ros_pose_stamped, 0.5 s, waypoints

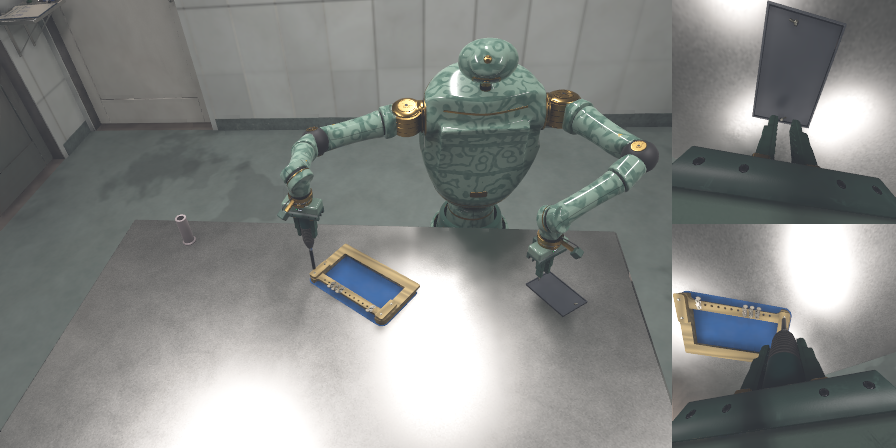R 488 -547 208, 1 0 -100, -26 -97 0, 35. L 511 148 49, 0 1 -100, 55 -84 -1, 18. Base. Camera 1646 -252 1282, -74 -13 -66, -8 99 -11
right_pose: {position: {x: 0.4883, y: -0.5472, z: 0.2083}, orientation: {x: 0.992, y: -0.129, z: 0.006, w: 0.000}}
right_gripper: {position: 0.0355}
left_pose: {position: {x: 0.5113, y: 0.1483, z: 0.0485}, orientation: {x: -0.958, y: -0.287, z: 0.000, w: 0.004}}
left_gripper: {position: 0.0180}
base: {forward: 0.0000, left: 0.0000, turn_left: 0.000}

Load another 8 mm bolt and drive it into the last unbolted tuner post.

right_pose: {position: {x: 0.4881, y: -0.5469, z: 0.2095}, orientation: {x: 0.992, y: -0.129, z: 0.006, w: 0.000}}
right_gripper: {position: 0.0255}
left_pose: {position: {x: 0.5100, y: 0.1468, z: 0.0143}, orientation: {x: -0.957, y: -0.291, z: -0.004, w: 0.004}}
left_gripper: {position: 0.0170}
base: {forward: 0.0000, left: 0.0001, turn_left: 0.000}
